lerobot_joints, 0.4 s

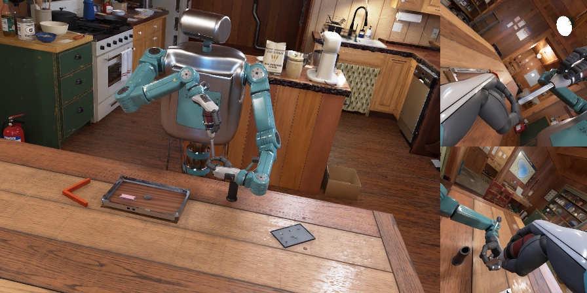R joints 74 7 -62 113 46 -84 41, 421 112 319, 8 17 -98, 65 74 19, 25, tips 15 24 124, 23 65 125, 6 64 125. L joints 38 22 -22 56 122 -99 3, 423 131 195, -76 -63 16, -62 78 13, 0, tips 18 -39 106, 19 -51 108, 7 -45 63. Torso joints 319. Base. Camera 1771 295 911, -89 -9 -44, -16 98 12
{"right_j1.pos": 74.3, "right_j2.pos": 7.4, "right_j3.pos": -61.7, "right_j4.pos": 112.8, "right_j5.pos": 45.8, "right_j6.pos": -83.5, "right_j7.pos": 41.2, "right_grip.pos": 26, "right_thumb_x.pos": 14.8, "right_thumb_y.pos": 24.3, "right_thumb_z.pos": 124.3, "right_index_x.pos": 23.4, "right_index_y.pos": 64.6, "right_index_z.pos": 125.0, "right_middle_x.pos": 6.0, "right_middle_y.pos": 64.2, "right_middle_z.pos": 125.3, "left_j1.pos": 37.9, "left_j2.pos": 22.0, "left_j3.pos": -22.3, "left_j4.pos": 55.9, "left_j5.pos": 121.7, "left_j6.pos": -99.2, "left_j7.pos": 3.1, "left_grip.pos": 0, "left_thumb_x.pos": 18.4, "left_thumb_y.pos": -39.1, "left_thumb_z.pos": 106.2, "left_index_x.pos": 19.1, "left_index_y.pos": -51.4, "left_index_z.pos": 107.7, "left_middle_x.pos": 6.6, "left_middle_y.pos": -45.0, "left_middle_z.pos": 62.8, "t1.pos": 318.8, "forward.pos": 0.0, "left.pos": 0.0, "turn_left.pos": 0.0}

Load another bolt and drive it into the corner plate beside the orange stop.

{"right_j1.pos": 74.4, "right_j2.pos": 7.4, "right_j3.pos": -61.6, "right_j4.pos": 112.8, "right_j5.pos": 45.9, "right_j6.pos": -83.7, "right_j7.pos": 41.2, "right_grip.pos": 11, "right_thumb_x.pos": 18.6, "right_thumb_y.pos": 59.3, "right_thumb_z.pos": 110.3, "right_index_x.pos": 21.6, "right_index_y.pos": 49.1, "right_index_z.pos": 120.0, "right_middle_x.pos": 6.0, "right_middle_y.pos": 49.9, "right_middle_z.pos": 119.1, "left_j1.pos": 41.4, "left_j2.pos": 22.8, "left_j3.pos": -26.0, "left_j4.pos": 54.6, "left_j5.pos": 120.9, "left_j6.pos": -100.4, "left_j7.pos": 1.0, "left_grip.pos": 0, "left_thumb_x.pos": 19.1, "left_thumb_y.pos": -43.9, "left_thumb_z.pos": 103.9, "left_index_x.pos": 19.6, "left_index_y.pos": -47.4, "left_index_z.pos": 105.6, "left_middle_x.pos": 6.6, "left_middle_y.pos": -44.5, "left_middle_z.pos": 63.2, "t1.pos": 318.8, "forward.pos": 0.1, "left.pos": 0.1, "turn_left.pos": 0.0}
